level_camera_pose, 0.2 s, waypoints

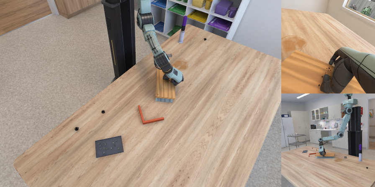R 213 898 838, -13 95 27, 97 18 -15, 25, tips 22 26 129, 22 87 131, 8 54 76, -13 52 68. Base. Camera 945, 0 78 63, 100 0 0
R553725460487595527597518485025t500500500i500500500m500500500r500500500 B500500500

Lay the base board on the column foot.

R553725460486595527597518485027t500498500i500502500r500499500
